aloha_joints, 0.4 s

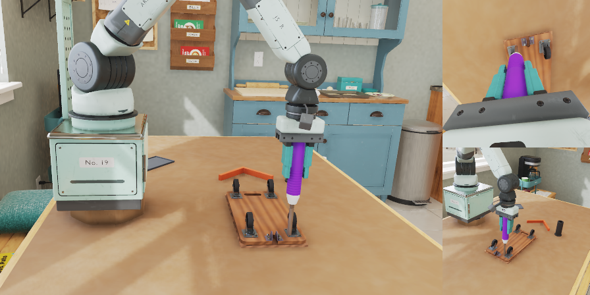R joints 42 42 26 107 -28 38 -87, 438 -208 175, -1 0 -100, -100 3 1, 32. Camera 144 -1026 453, 14 95 -26, 99 -14 4
[0.725, 0.725, 0.455, 1.859, -0.486, 0.672, -1.521, 0.34]

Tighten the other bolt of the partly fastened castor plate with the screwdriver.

[0.695, 0.719, 0.415, 1.862, -0.454, 0.655, -1.545, 0.00]
